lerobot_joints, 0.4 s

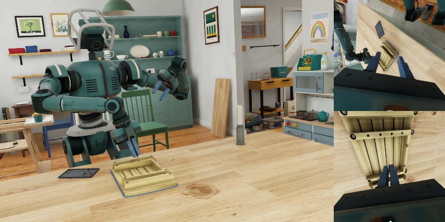R joints 77 28 -85 74 -100 68 -127, 590 -108 101, 21 23 -95, 10 96 25, 6. L joints 42 54 -18 120 108 -91 55, 375 173 290, 0 -70 -71, 0 71 -70, 48. Torso joints 374. Base. Camera 1581 -668 447, -79 58 -16, 60 80 -8
{"right_j1.pos": 77.1, "right_j2.pos": 28.0, "right_j3.pos": -85.5, "right_j4.pos": 74.1, "right_j5.pos": -99.7, "right_j6.pos": 67.5, "right_j7.pos": -126.9, "right_grip.pos": 5, "left_j1.pos": 41.6, "left_j2.pos": 54.2, "left_j3.pos": -18.4, "left_j4.pos": 120.0, "left_j5.pos": 108.3, "left_j6.pos": -91.5, "left_j7.pos": 55.3, "left_grip.pos": 43, "t1.pos": 373.5, "forward.pos": 0.0, "left.pos": 0.0, "turn_left.pos": 0.0}

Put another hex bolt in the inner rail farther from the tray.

{"right_j1.pos": 79.4, "right_j2.pos": 9.6, "right_j3.pos": -91.5, "right_j4.pos": 52.6, "right_j5.pos": -111.7, "right_j6.pos": 62.1, "right_j7.pos": -135.2, "right_grip.pos": 0, "left_j1.pos": 41.6, "left_j2.pos": 54.2, "left_j3.pos": -18.4, "left_j4.pos": 120.0, "left_j5.pos": 108.3, "left_j6.pos": -91.4, "left_j7.pos": 55.2, "left_grip.pos": 43, "t1.pos": 373.5, "forward.pos": 0.0, "left.pos": 0.0, "turn_left.pos": 0.0}
